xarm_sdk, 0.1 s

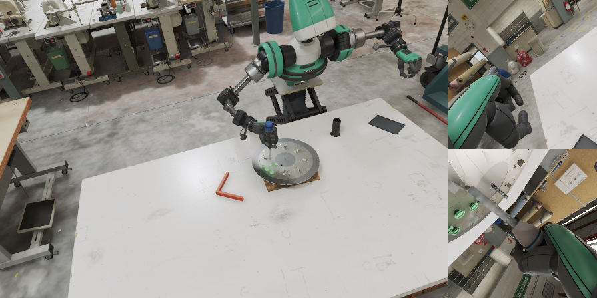R 627 -409 183, 99 -9 -7, 8 99 -14, 0, tips 35 64 102, 20 38 69, 5 36 68, -9 32 64, -22 30 62. L 530 297 270, 42 0 -91, -91 1 -42, 2, tips 17 -34 106, 18 -60 108, 7 -43 74, -10 -40 66, -21 -39 59. Base. Camera 1561 -770 1064, -75 12 -66, 26 96 -13
right.set_servo_cartesian([626.6, -409.2, 182.8, -118.3, 81.0, -123.4])
right.set_gripper_position(0)
right.move_thumb(35.1, 64.0, 102.5)
right.move_index(19.9, 37.5, 68.6)
right.move_middle(5.3, 36.1, 68.4)
right.move_ring(-9.2, 31.6, 63.9)
right.move_little(-21.7, 30.2, 61.8)
left.set_servo_cartesian([529.8, 297.2, 269.9, -155.0, 0.0, -90.4])
left.set_gripper_position(22)
left.move_thumb(17.4, -34.2, 106.2)
left.move_index(18.1, -60.0, 107.5)
left.move_middle(6.6, -43.3, 74.4)
left.move_ring(-10.0, -40.1, 66.0)
left.move_little(-21.1, -38.8, 59.4)
base.move(0.0, 0.0, 0.0)

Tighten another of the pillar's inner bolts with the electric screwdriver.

right.set_servo_cartesian([626.0, -409.8, 180.2, -120.2, 80.8, -125.3])
right.move_thumb(34.2, 65.9, 101.7)
right.move_index(20.3, 43.5, 55.6)
right.move_middle(5.1, 43.1, 57.4)
right.move_ring(-10.4, 41.6, 54.9)
right.move_little(-21.3, 39.3, 48.7)
left.set_servo_cartesian([529.4, 297.5, 270.1, -154.9, 0.0, -90.4])
left.move_thumb(17.3, -34.2, 106.2)
left.move_index(18.0, -59.9, 107.4)
left.move_middle(6.6, -43.4, 74.5)
left.move_ring(-9.7, -40.7, 65.8)
left.move_little(-20.9, -38.8, 59.5)
base.move(-0.1, 0.0, 0.0)
